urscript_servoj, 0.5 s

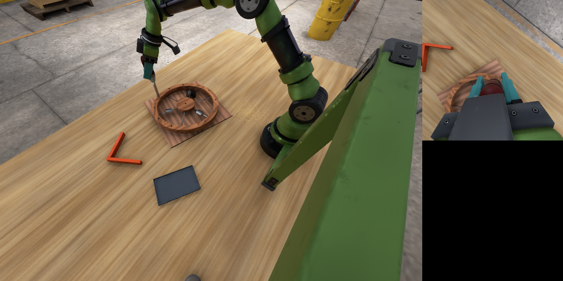R joints -4 42 8 66 -3 63 -65, 586 145 167, 28 33 -90, 77 -64 1, 39. Camera 23 444 534, 34 -44 -83, -79 -61 0
servoj([-0.0643, 0.7265, 0.1351, 1.1504, -0.0558, 1.0997, -1.1380])
rq_move(148)

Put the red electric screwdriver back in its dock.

servoj([-0.0349, 0.7391, 0.1857, 1.1687, -0.0912, 1.0637, -1.1094])
rq_move(175)
